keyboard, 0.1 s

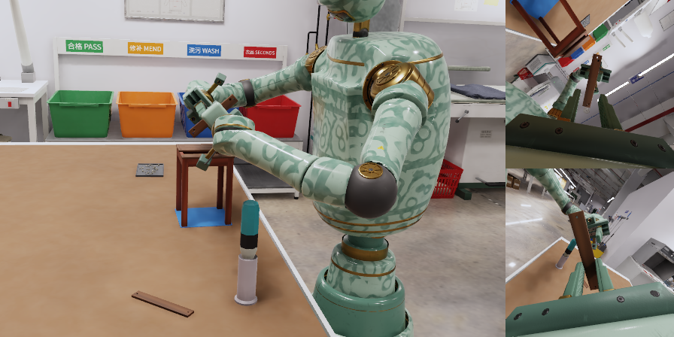R -98 271 1328, 20 11 -97, -65 -73 -21, 22. L -64 258 1235, -19 8 98, -66 -75 -7, 33. Base. Camera 588, 1 28 96, 100 -5 0

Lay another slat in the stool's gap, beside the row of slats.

R> f6 w8 i6 q1 j4 x6 L> a3 f16 s13 k5 e1 j4 z10
